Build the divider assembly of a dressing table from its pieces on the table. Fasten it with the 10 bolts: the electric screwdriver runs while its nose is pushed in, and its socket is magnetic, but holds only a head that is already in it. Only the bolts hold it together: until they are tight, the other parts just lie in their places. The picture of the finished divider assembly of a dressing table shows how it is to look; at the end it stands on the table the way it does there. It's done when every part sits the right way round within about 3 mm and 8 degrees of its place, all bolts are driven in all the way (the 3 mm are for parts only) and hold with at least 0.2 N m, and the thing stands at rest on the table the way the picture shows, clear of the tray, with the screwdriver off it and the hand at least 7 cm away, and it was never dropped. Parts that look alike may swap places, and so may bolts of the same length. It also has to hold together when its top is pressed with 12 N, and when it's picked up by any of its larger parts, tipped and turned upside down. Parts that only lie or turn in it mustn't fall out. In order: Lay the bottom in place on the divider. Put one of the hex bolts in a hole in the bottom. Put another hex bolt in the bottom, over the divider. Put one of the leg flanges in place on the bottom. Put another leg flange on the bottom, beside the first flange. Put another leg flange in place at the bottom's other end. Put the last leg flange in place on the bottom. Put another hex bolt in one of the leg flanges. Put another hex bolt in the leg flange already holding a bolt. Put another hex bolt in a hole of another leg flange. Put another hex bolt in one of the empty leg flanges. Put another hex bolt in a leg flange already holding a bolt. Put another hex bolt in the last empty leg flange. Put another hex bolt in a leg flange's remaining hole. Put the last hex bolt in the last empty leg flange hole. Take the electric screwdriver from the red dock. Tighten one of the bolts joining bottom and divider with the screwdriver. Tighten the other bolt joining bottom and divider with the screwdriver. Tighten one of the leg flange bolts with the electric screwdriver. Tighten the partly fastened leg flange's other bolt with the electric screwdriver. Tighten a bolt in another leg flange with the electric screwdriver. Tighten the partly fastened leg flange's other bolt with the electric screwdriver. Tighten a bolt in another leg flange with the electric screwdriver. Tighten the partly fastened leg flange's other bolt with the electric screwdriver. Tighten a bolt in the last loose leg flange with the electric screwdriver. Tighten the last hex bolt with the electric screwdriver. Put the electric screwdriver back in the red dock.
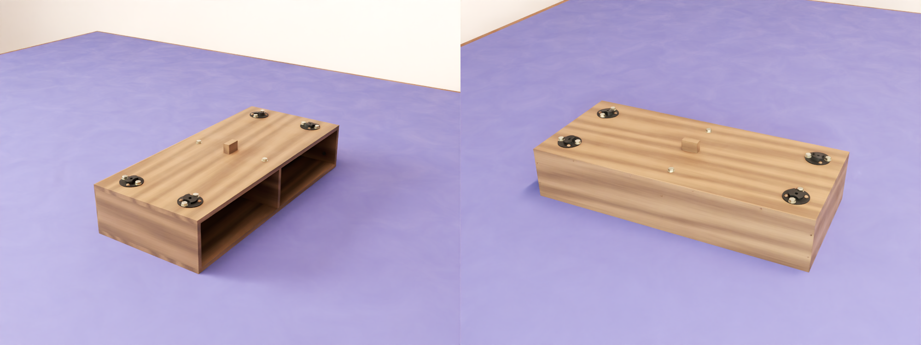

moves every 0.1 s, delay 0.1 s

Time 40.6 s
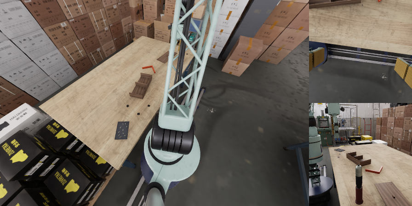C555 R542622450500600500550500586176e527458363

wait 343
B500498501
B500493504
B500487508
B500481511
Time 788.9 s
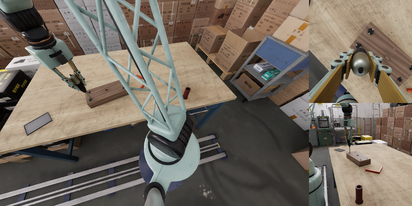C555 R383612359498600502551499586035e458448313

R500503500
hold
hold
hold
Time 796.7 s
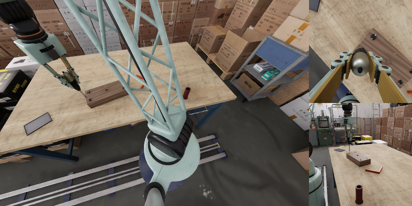C555 R377607358496600501550501587035e458448312

hold
R501498500500500500500
hold
R500499500
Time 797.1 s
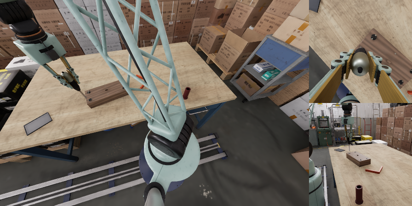C555 R377607358496600501550501586035e458448311

hold
hold
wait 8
R501499500
R504501497
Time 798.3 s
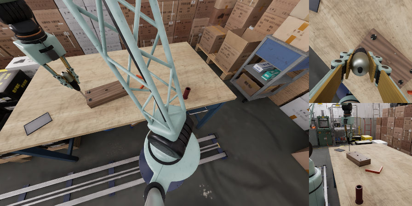C555 R377607358496600501550501586035e458448311

R506504495
R505506495
R503505497
R501503499500500499500
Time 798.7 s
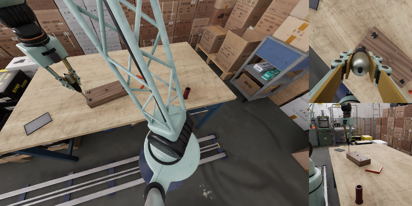C555 R378609356496600501550501586035e459447311

hold
R500499500
hold
hold
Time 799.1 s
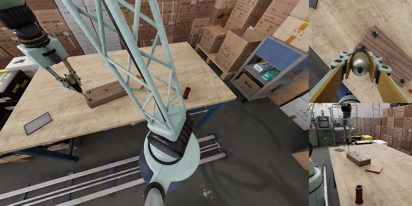C555 R379610356497600501550500587035e458448311

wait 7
R499499499
R499500499
R500501500
R500502500
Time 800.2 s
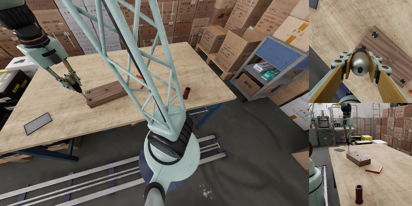C555 R379610356497600501550500586035e458448311

R500502499
R500503500
R501504500
R500505500
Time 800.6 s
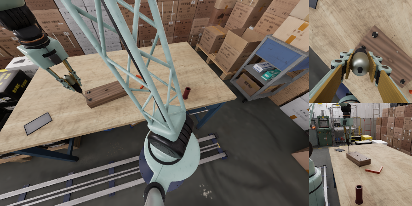C555 R379610356497600502550500587035e457448311

hold
R500504499
R500503500
hold
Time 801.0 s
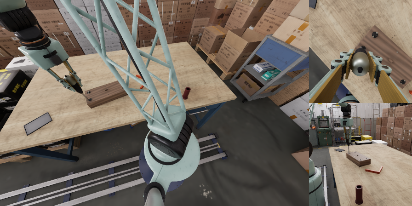C555 R379611356497600502550500586035e457448311

hold
hold
hold
hold
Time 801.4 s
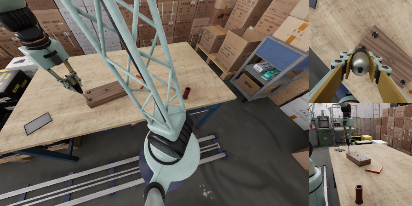C555 R379611356497600502550500587035e457448311

R500503499
hold
hold
hold
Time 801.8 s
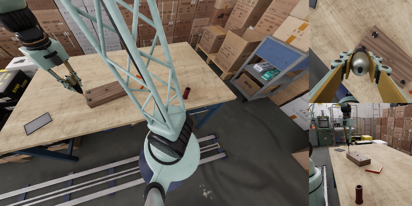C555 R379612356496600502550500587035e457448311

R500503500
hold
hold
hold
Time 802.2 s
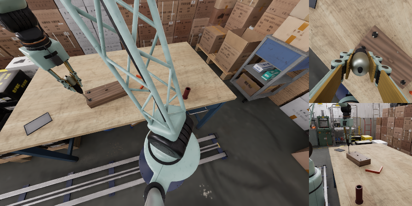C555 R379612356496600502550500587035e457448311

R499503500
hold
hold
R500503499
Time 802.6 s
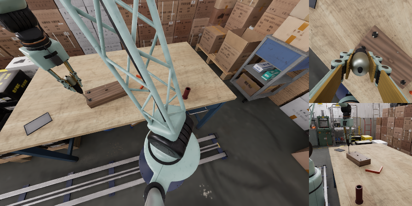C555 R379612356497600502550500587035e457448312

hold
hold
hold
R500503500
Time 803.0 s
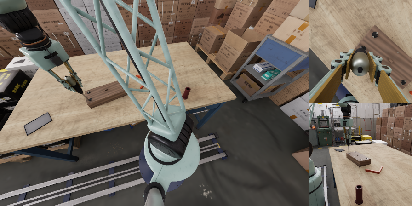C555 R379612356497600502550500587035e457448312

hold
hold
hold
R500503499
